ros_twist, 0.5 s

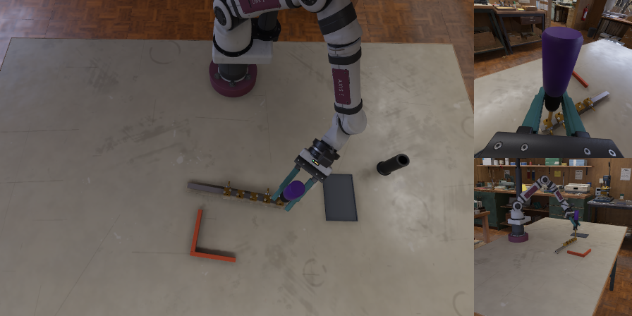R 473 130 157, 67 -56 -50, -64 -77 0, 29. Camera 559 9 781, -30 1 -95, -1 100 1

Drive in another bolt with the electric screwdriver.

twist: {linear: {x: -0.002, y: -0.003, z: -0.003}, angular: {x: 0.00, y: 0.00, z: 0.00}}
gripper: {position: 0.000}
